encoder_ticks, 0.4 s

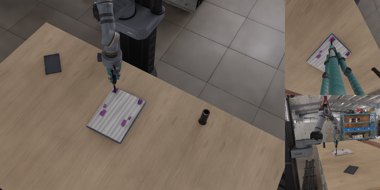R joints 11 -54 22 103 -19 64 116, 474 207 168, 1 -1 -100, -100 0 -1, 30. Torso joints 701. Base. Camera 1206 814 1475, -46 -27 -84, -52 85 2
2172,1435,2303,3222,1837,2775,3373,30,701,0,0,2048

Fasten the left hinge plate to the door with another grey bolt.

2172,1436,2307,3221,1839,2772,3372,10,701,0,0,2048
